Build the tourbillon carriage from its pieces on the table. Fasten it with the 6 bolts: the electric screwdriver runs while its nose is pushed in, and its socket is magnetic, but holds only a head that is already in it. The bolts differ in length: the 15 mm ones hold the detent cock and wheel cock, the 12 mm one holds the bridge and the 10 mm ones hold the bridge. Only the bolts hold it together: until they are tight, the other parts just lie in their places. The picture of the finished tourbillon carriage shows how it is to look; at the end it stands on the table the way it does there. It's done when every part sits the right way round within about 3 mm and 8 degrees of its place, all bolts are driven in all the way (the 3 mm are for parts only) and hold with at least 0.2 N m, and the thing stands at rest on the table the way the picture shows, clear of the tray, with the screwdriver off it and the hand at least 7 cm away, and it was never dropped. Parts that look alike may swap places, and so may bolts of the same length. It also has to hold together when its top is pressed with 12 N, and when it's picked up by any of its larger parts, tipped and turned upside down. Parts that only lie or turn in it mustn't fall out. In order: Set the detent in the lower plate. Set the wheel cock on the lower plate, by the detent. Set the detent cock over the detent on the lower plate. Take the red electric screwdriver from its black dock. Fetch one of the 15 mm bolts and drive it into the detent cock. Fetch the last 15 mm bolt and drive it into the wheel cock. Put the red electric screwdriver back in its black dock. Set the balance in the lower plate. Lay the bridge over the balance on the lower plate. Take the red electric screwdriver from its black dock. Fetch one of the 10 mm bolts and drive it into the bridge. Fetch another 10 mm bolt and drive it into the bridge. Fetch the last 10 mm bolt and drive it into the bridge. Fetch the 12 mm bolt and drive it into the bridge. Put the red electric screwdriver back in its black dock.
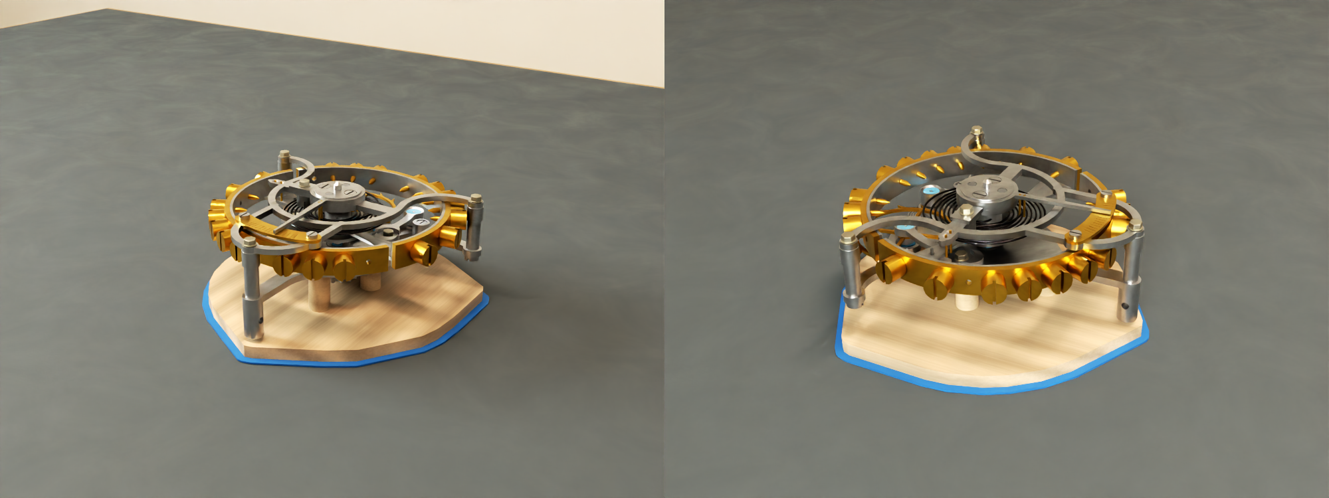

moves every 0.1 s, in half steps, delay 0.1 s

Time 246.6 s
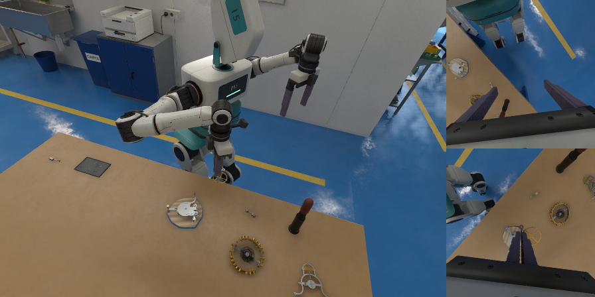C544 R503671398500600500526500403004e431627404 L582637456500600501579500562128e602602520

L497500498 B500500419
R497500501 B500500419
R500500500 L500500500 B500500421
R503500499 L503500502 B500500423
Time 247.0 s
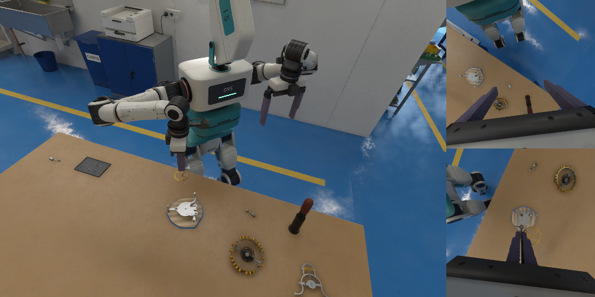C544 R466671401500600500498500400004e396627430 L558637434500600500593500536128e595602487

R508500498 L507500504500498500500 B500500426
R511500497502498501500 L509500505 B500500430
R512500496 L510500506500498500500 B500500435
R515500495499496502500 L513500506500496500500 B500500439
